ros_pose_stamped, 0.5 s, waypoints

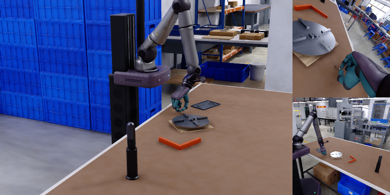R 339 -160 12, 9 -6 -99, -50 -87 0, 0, tips 17 37 106, 19 57 108, 7 43 74, -10 40 66, -21 39 59. Base. Camera 1054 -1987 682, -43 86 -29, 89 45 -1
pose: {position: {x: 0.3391, y: -0.1596, z: 0.0115}, orientation: {x: 0.964, y: -0.259, z: 0.050, w: 0.016}}
gripper: {position: 0.0000}
thumb: {thumb_x: 0.0175, thumb_y: 0.0373, thumb_z: 0.1058}
index: {index_x: 0.0185, index_y: 0.0568, index_z: 0.1076}
middle: {middle_x: 0.0066, middle_y: 0.0433, middle_z: 0.0743}
ring: {ring_x: -0.0096, ring_y: 0.0403, ring_z: 0.0657}
little: {little_x: -0.0215, little_y: 0.0392, little_z: 0.0595}
base: {forward: 0.0000, left: 0.0000, turn_left: 0.000}

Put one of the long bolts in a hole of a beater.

pose: {position: {x: 0.3403, y: -0.1689, z: -0.0021}, orientation: {x: 0.955, y: -0.292, z: 0.048, w: 0.018}}
thumb: {thumb_x: 0.0176, thumb_y: 0.0381, thumb_z: 0.1058}
index: {index_x: 0.0181, index_y: 0.0567, index_z: 0.1074}
middle: {middle_x: 0.0065, middle_y: 0.0434, middle_z: 0.0745}
ring: {ring_x: -0.0097, ring_y: 0.0400, ring_z: 0.0651}
little: {little_x: -0.0214, little_y: 0.0392, little_z: 0.0589}
base: {forward: 0.0001, left: -0.0001, turn_left: 0.000}
